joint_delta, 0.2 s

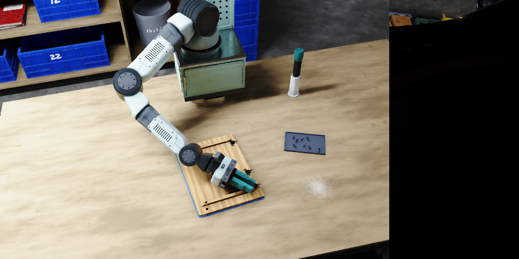R joints 63 106 60 96 24 14 41, 546 20 41, 57 77 -28, -80 59 0, 18. Camera 1352 -247 1173, -70 9 -71, 18 98 -6

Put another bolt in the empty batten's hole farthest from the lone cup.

hold
